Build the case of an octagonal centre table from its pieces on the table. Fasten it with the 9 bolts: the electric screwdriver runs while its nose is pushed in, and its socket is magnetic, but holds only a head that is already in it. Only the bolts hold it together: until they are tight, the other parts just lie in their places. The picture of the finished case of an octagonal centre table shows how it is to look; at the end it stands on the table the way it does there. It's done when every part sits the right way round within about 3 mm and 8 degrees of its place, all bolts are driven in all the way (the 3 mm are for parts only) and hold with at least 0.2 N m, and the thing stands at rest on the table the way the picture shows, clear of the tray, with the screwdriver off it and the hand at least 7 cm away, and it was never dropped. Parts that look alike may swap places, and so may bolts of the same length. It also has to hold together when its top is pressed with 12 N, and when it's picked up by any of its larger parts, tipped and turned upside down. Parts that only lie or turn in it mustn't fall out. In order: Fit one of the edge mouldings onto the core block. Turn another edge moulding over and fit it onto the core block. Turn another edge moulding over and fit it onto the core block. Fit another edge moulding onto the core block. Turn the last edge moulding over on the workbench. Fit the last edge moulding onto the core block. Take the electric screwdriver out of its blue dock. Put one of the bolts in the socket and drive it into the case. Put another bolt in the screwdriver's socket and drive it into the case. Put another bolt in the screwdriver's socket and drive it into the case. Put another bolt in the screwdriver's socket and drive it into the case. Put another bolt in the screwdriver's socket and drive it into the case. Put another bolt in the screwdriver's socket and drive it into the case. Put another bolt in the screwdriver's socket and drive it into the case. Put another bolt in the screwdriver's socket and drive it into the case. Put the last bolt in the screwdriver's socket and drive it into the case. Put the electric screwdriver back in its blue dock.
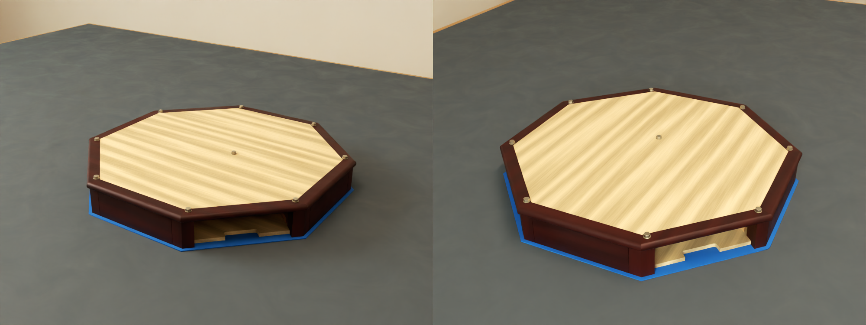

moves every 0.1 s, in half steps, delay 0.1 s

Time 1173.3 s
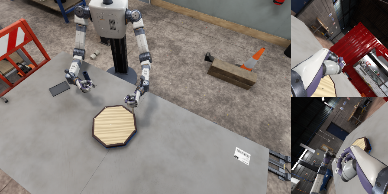C557 R413718410598483507507501400000t518539606i520551608m506545562r490542556l478542551e358739512 L470703364408494461461514591000t536437602i520464571m506466571r491470566l478472566e508723487

L498500503
L496500502
L498500499
hold
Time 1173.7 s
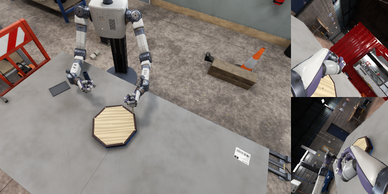C557 R415718409598481506507501400000t518539606i520551608m506545562r490542556l478542551e360740513 L470703365408495461461515591000t536437602i520464571m506466571r491470566l479472566e509723487

hold
hold
L502500501
Li502492485
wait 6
Li501492485r498488490
hold
Ll499488481
hold
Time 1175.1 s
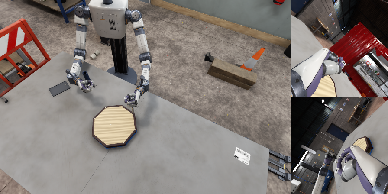C557 R414718409598481506507501400000t518539606i520551608m506545562r490542556l478542551e360740513 L470703365408495461461514591000t536437602i520464571m506466571r491470566l479472566e509723487

Lr499488489
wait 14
Li501492484
hold
hold
Rt501505497
hold
hold
Ll500487480
hold
hold
hold
hold
hold
Ll499488480
hold
hold
hold
Ll499488481
hold
hold
hold
Li502492484
Ll498488481
hold
hold
hold
hold
Ll500487481
Ll499488481
hold
hold
hold
Lm499489485
hold
hold
hold
Li501492485
hold
hold
hold
hold
Lm500489485
hold
Ll500487481
hold
hold
hold
hold
hold
Ll499488481
hold
Li501492484
hold
Ll498488481
hold
hold
hold
hold
hold
hold
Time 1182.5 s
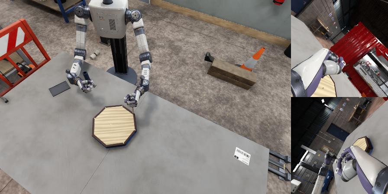C557 R414718409598481506507501400000t518539606i520551608m506545562r490542556l478542551e360740513 L470703365408495461461514591000t536437602i520464571m505466571r491470566l478472566e509723487

Ll499488481
hold
Ri500496498
Lm500489485
L500498500
L498494499
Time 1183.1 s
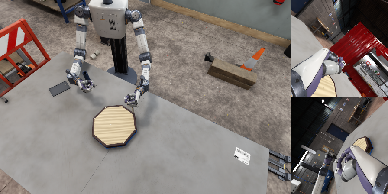C557 R414718409598481506507501400000t518539606i519551608m506545562r490542556l478542551e360740513 L470703365408495461461514591000t536437602i520464571m505466571r491470566l479472566e509723487

Ll500487481
L499496502
R499498502 L499500502
L499504502
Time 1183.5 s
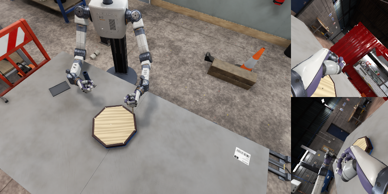C557 R414718409598481506507501400000t518539606i519551608m506545562r490542556l478542551e360740513 L470703365408495461461514591000t536437602i520464571m506466571r491470566l479472566e509723487

Li502492484
hold
hold
Ll499488481
hold
hold
Ll498488481
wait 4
Ll500488481
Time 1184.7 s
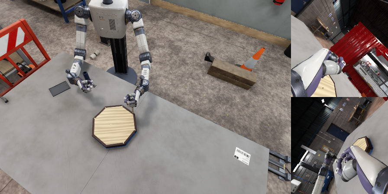C557 R414718410598481506507501400000t518539606i519551608m506545562r490542556l478542551e360740513 L469703365408495461461515591000t536437602i520464571m506466571r491470566l479472566e509723487

hold
Ll499488481
hold
Li501492485
hold
hold
hold
hold
hold
hold
hold
hold
hold
hold
hold
hold
hold
hold
hold
Li501492484
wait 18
Rt500505498
hold
hold
hold
hold
hold
Rt500504497
hold
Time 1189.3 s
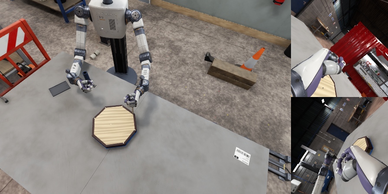C557 R414718410598481506507501400000t518539607i519551608m506545562r490542556l478542551e360740513 L469703365408495461461515591000t536437602i520464571m506466571r491470566l479472566e509723487

L502500501
L502496501
hold
L502496501r498489489
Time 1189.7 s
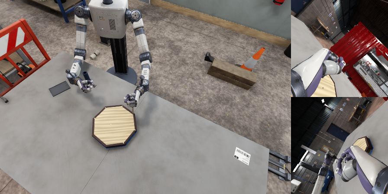C557 R414718409598481506507501400000t518539606i519551608m506545562r490542556l478542551e360740513 L469703365408495461461514591000t536437602i520464571m506466571r491470566l479472566e509723488

L503498502
L502500501m499489485
L501502498i502492485
L500502500
